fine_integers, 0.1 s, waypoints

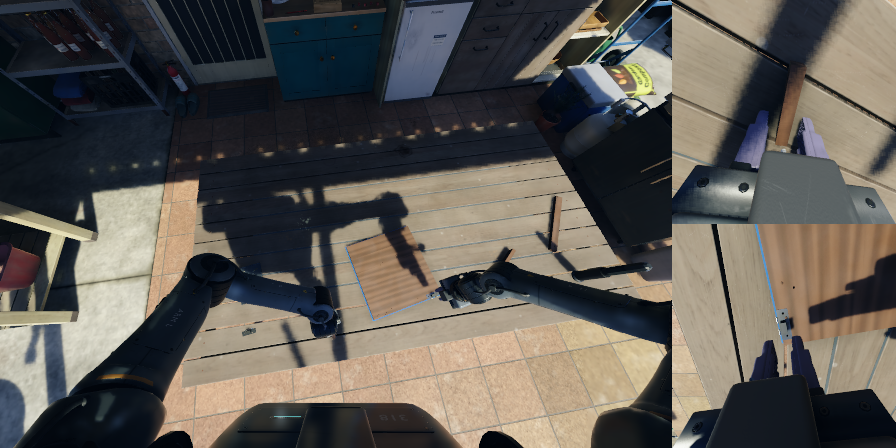R 276 -387 89, 0 1 -100, 94 33 0, 20. L 182 35 21, 0 0 -100, -45 89 0, 36. Base. Head 0 69. Camera 216 0 944, 36 0 -93, 0 -100 0
27565,-38652,8891,-18116,-25557,-152,1979,18183,3517,2070,7204,-30554,-18,3647,0,0,0,15,11999

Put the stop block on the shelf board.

27531,-38606,8934,-18016,-25646,-136,1978,18194,3481,2087,7213,-30568,5,47,-39,-10,3,116,11999
